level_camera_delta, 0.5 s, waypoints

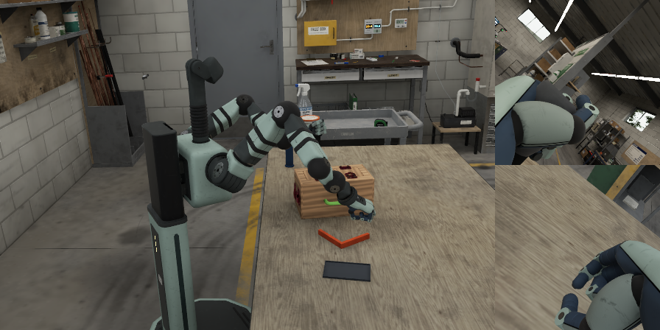R 338 751 1468, 2 96 29, 100 0 -7, 2, tips 15 29 90, 15 51 92, 5 37 62, -8 34 56. L 255 517 1784, 31 -30 -90, -90 21 -38, 0, tips 33 -54 86, 17 -30 64, 4 -28 60, -8 -26 55. Base. Camera 892, -2 34 94, 100 5 0

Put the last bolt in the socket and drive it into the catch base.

R500500500500500500499t500500500m500500500r500500500 L500496500500500500500t496490494i500493479m500490484r500490486 B500500500
